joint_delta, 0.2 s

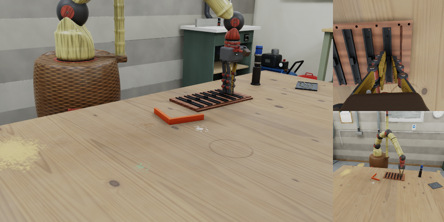R joints -76 33 31 73 0 43 -131, 191 644 35, -1 1 -100, -44 90 1, 15. Torso joints 165. Base. Camera 1487 134 389, -93 17 -32, 18 98 2

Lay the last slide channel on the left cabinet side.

R501499501502501500498507 B500500500
